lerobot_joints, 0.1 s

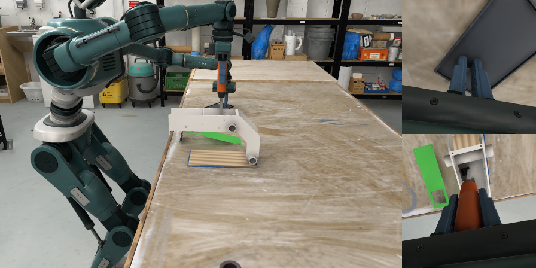R joints 113 25 -102 78 -69 93 52, 516 -116 293, 0 0 -100, 0 -100 0, 29. L joints 56 46 -52 53 -115 86 -103, 544 458 15, 0 0 -100, -97 22 0, 9. Torso joints 355. Base. Camera 487 -1218 560, -3 92 -39, 100 4 0
{"right_j1.pos": 113.1, "right_j2.pos": 24.6, "right_j3.pos": -101.9, "right_j4.pos": 78.2, "right_j5.pos": -68.9, "right_j6.pos": 92.7, "right_j7.pos": 52.2, "right_grip.pos": 26, "left_j1.pos": 56.3, "left_j2.pos": 45.8, "left_j3.pos": -52.1, "left_j4.pos": 52.8, "left_j5.pos": -115.5, "left_j6.pos": 85.7, "left_j7.pos": -102.7, "left_grip.pos": 8, "t1.pos": 355.3, "forward.pos": 0.0, "left.pos": 0.0, "turn_left.pos": 0.0}

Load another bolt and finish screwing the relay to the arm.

{"right_j1.pos": 113.1, "right_j2.pos": 24.6, "right_j3.pos": -102.3, "right_j4.pos": 78.4, "right_j5.pos": -68.9, "right_j6.pos": 92.1, "right_j7.pos": 52.2, "right_grip.pos": 0, "left_j1.pos": 56.3, "left_j2.pos": 45.7, "left_j3.pos": -52.1, "left_j4.pos": 52.6, "left_j5.pos": -115.5, "left_j6.pos": 85.6, "left_j7.pos": -102.8, "left_grip.pos": 9, "t1.pos": 355.2, "forward.pos": 0.0, "left.pos": -0.1, "turn_left.pos": 0.0}
